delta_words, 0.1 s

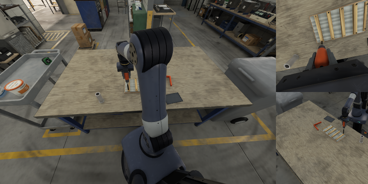R -86 492 520, 0 100 0, 99 0 12, 34. Base. Camera 688, 0 80 60, 100 0 0

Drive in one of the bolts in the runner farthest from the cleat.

R down 4 near 1 tipaway 0 close 10 B500500500
